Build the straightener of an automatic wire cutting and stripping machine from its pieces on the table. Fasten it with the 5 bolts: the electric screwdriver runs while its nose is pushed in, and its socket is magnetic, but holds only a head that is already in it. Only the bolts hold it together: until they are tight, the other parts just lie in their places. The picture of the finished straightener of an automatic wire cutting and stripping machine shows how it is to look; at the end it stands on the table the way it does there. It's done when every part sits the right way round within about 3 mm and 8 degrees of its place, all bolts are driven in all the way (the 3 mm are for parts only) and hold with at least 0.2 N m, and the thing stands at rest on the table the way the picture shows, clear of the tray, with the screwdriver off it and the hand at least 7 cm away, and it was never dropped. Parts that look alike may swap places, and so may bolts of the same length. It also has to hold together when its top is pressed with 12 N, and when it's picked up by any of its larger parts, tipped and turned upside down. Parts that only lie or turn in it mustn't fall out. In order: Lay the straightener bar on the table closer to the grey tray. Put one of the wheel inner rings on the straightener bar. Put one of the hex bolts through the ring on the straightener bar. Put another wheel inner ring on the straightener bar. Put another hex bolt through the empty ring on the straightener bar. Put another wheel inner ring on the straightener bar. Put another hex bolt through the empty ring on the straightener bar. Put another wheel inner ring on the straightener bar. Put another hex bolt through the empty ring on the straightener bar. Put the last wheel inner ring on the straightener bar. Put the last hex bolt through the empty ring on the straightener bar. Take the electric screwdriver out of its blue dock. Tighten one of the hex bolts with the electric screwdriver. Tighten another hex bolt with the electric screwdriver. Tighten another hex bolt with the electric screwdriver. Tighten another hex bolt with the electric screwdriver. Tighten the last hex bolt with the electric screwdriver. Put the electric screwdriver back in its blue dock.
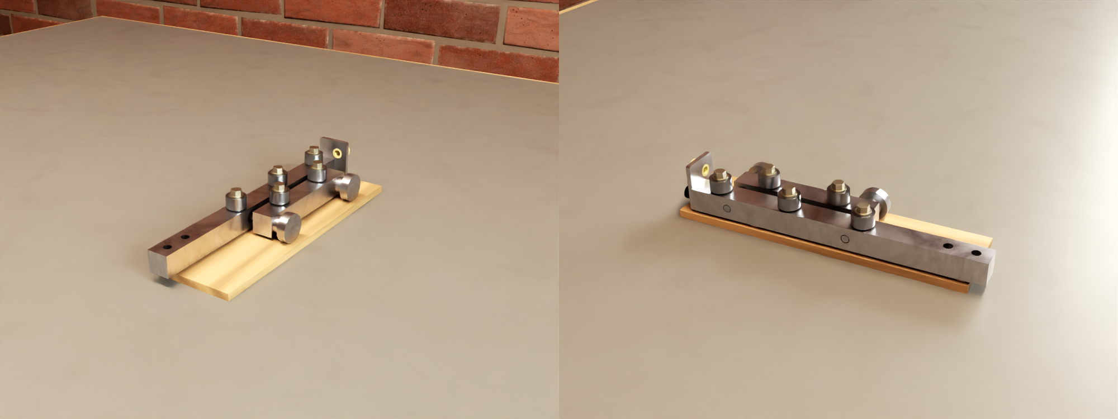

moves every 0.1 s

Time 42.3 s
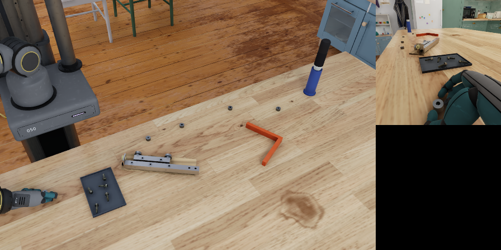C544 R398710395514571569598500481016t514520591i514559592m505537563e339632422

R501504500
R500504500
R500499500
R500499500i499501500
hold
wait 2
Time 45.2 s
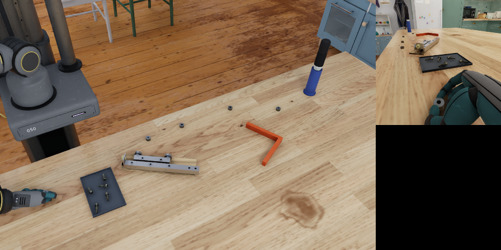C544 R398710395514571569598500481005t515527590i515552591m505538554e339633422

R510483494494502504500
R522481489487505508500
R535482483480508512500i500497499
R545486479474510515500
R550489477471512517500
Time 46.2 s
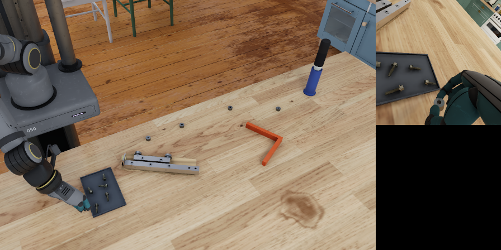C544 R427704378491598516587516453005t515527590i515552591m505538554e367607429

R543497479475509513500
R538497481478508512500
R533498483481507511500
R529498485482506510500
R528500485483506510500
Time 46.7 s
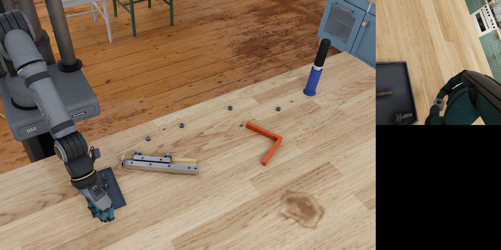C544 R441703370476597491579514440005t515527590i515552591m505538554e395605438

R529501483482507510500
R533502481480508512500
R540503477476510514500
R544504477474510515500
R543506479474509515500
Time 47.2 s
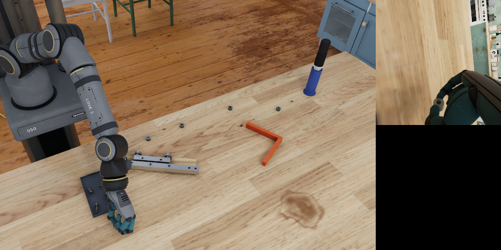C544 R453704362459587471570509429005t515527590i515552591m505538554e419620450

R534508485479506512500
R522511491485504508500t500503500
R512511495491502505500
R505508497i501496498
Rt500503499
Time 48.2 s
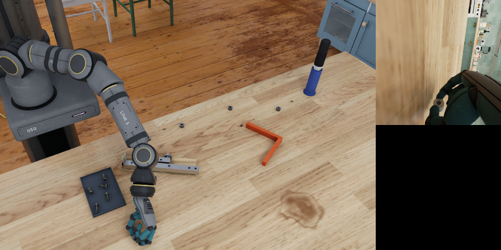C544 R465708356445571455563500423005t514527590i515552591m505538554e428640453

R499502500
R499503500
R499504500
R499503500
R499503500
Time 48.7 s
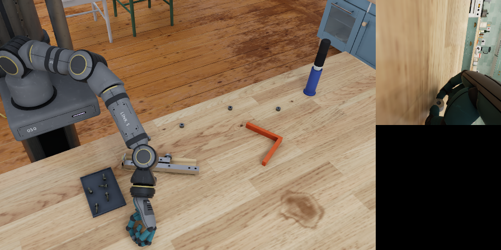C544 R464709356445571455563500423005t514527590i515552591m505538554e428641453

hold
R499502500
R499503500
R499500500
hold
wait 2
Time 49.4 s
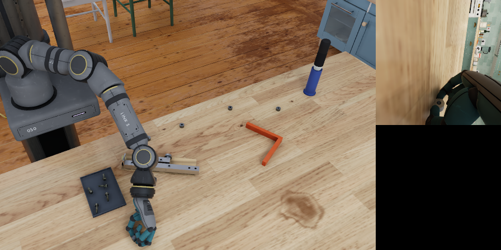C544 R464710357445571455563500423005t514527590i515552591m505538554e428641454

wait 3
Rt500502499i500498499
R500499499t500499500i500501500
hold
Rt500498500i500502500
Rt500498500i500502500
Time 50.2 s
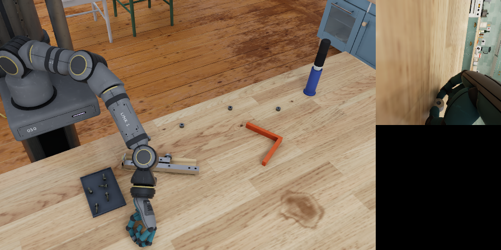C544 R464710357445571455563500423007t514526590i515554591m505538554e428641453

Rt500497501i500502500
Rt500498500
Rm500499504
Rt500496500i499504500m500499506
Rm500499506
Rm500500504
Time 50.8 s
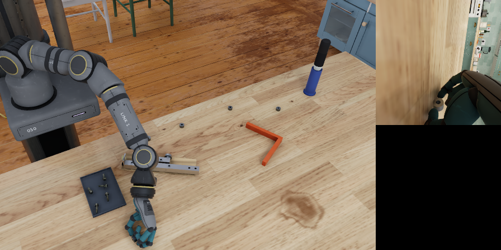C544 R464710357445571455563500423012t514522590i514557591m505537559e428641453

Rm500500503
hold
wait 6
R499499500501500498500
R499499500503500495500
R498499500508500490500
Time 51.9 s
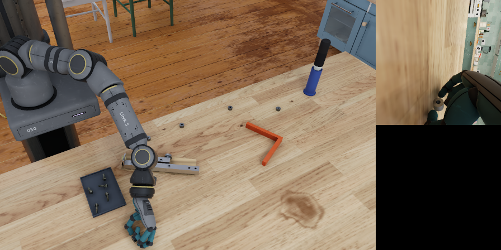C544 R465710357447573456563499423015t514520591i514559591m505537562e428641453

R498498499513500485500
R497498498517500480500
R497498498519500476500
R498497498519500475500
R498497498518500477500
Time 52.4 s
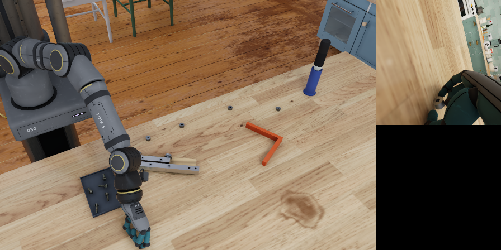C544 R464710357471593476563500422015t514520591i514559591m505537562e420629445

R499497498515500481500
R499497499513500484500
R499498499511500486500
R499498499510500487500
R498499499510500488500
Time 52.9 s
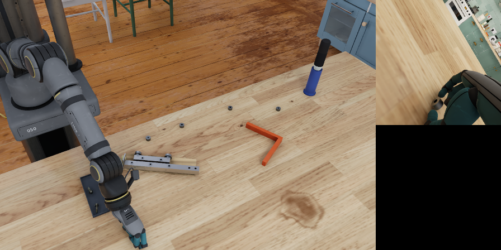C544 R465710357492599493563500422015t514520591i514559591m505537562e409624434

R498499499509500489500
R499499499509500489500
R499499499509500489500
R499500499510500488500
R498500499510500487500
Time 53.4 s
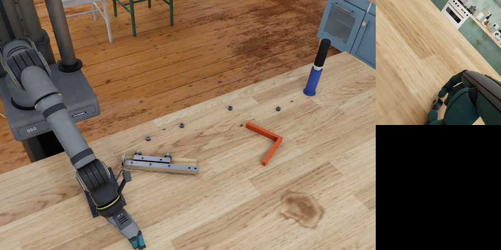C544 R465710357507600506563500422015t514520591i514559591m505537562e399625427

R498500499511500486500
R498499499513500483500
R499500499516500480500
R498500499519500476500
R498500498520500474500
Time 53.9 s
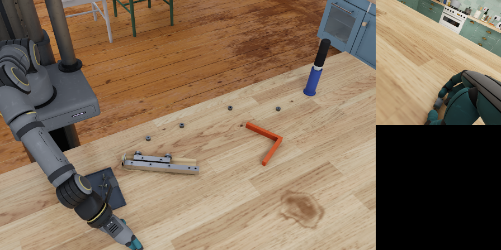C544 R466710358532591526563500422015t514520591i514559591m505537562e387632418

R498499498520500474500
R498499498518500477500
R498500498514500482500
R499500499509500488500
R499500499505500493500
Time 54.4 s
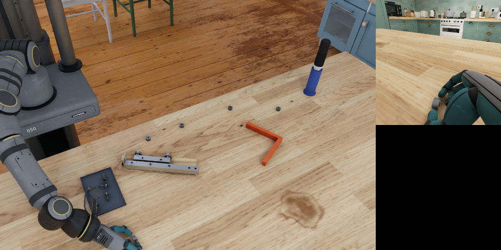C544 R466709358554573543563500422015t514520591i514559591m505537562e378646414

hold
hold
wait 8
R500500500
R501501500
R501502499
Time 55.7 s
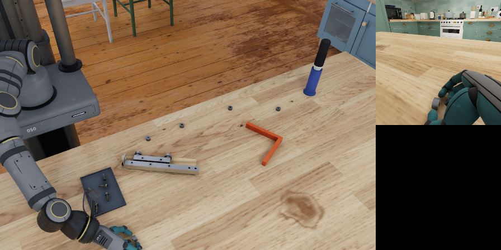C544 R466709358555571544563500422015t514520591i514559591m505537562e378648414

R501502499
R500503500
R500503500
R500503500
R500499500t500499500
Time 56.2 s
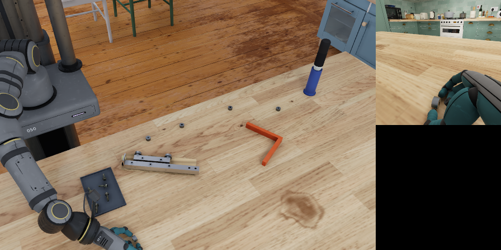C544 R466710358555571544563500422015t514520591i514559591m505537562e378649414

hold
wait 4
Rt500501500i500499500
R500500500t500502500
Rt500503499i500497499m500500499
Rt500504499i500497499m500500497
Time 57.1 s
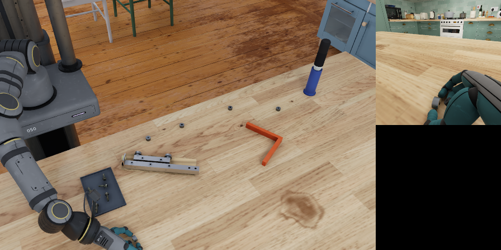C544 R467710358555571544563500422015t514520591i514558591m505537562e378649414

Ri500497499
Rt500503500m500500497
Rt500502500i500498500m500500497
Rt500502500i500498500
Rt500502499i500498500m500500497
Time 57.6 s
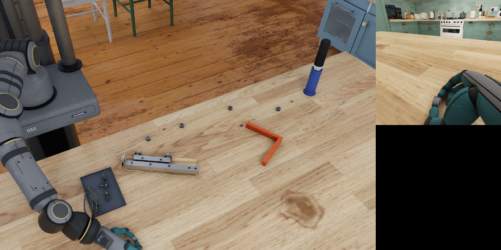C544 R467710358555571544563500422009t514525590i515555590m505537558e378649414

Rt500502499i500498500
Ri500498500m500500498
Rt500502500i500498500m500501498
Ri500498500
Rt500502500i500497500
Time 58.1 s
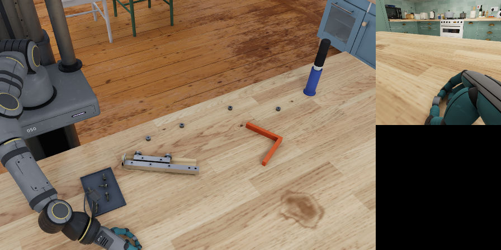C544 R467710358555571544563500422006t514526590i515553591m505537554e378649414

Rt501503499
hold
hold
Rt500503499i500497498
hold
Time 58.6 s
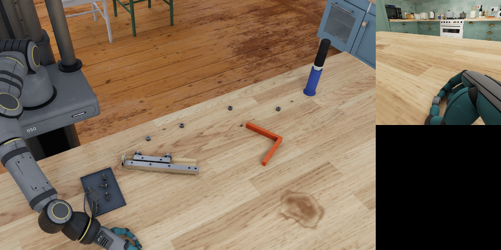C544 R467710358555571544563500422006t515527589i515552591m505538554e378649414

hold
hold
R499497500
R499491502500501501500
R500485505498501504500
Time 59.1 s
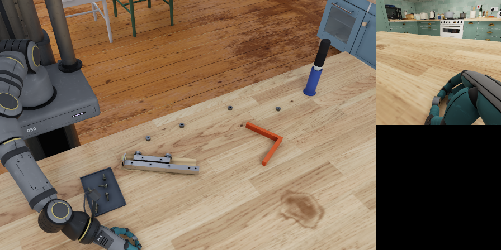C544 R467710358555571544563500422005t514527590i515552591m505538554e378648414

R499481512496502509500
R499480521493503515500
R497481532490505521500
R495483539488506525500
R494486542486506528500
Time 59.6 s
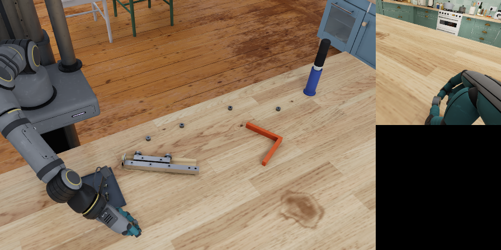C544 R466703365543583536559504419005t514527590i515552591m505538554e379626419

R493488540487506527500
R495488535488506524500
R496489530489505521500
R497490526490505518500
R498492526491504517500
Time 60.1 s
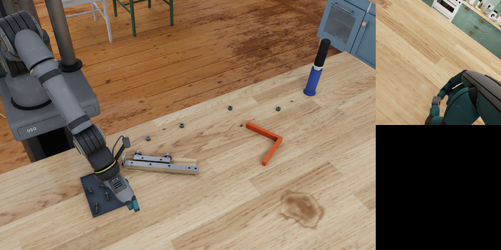C544 R462700381512598516550508414005t514527590i515552591m505538554e398605440

R498493527491504518500
R498494530491504520500
R498494534489505524500
R498494539487506527500
R498494543485507529500
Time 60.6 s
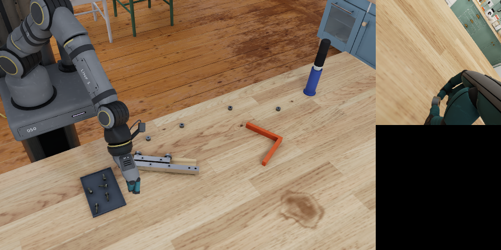C544 R460698393485599503541509409005t514527590i515552591m505538554e412603463

R497495545483507531500
R496497546483507532500i500497499
R496500546483507532500
R497504544484507530500
R497508537486506526500
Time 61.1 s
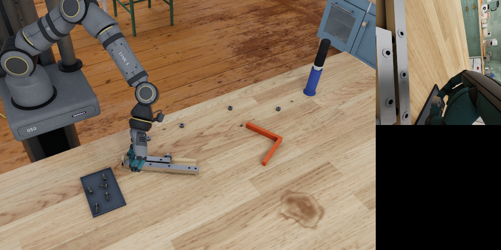C544 R457697410446583486529503404005t514527590i515552591m505538554e422613485

R498514526490504519500
R498515514494503512500
R498511506
hold
hold
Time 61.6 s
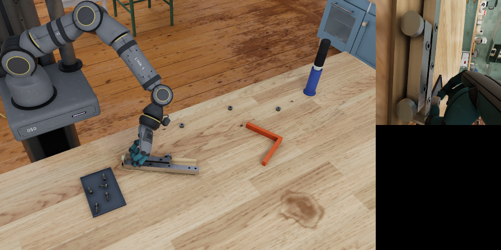C544 R456701417432571482525499403005t514527590i515552591m505538554e426622489

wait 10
R499500499
R498500498
R497501497
R497502496
R497503497
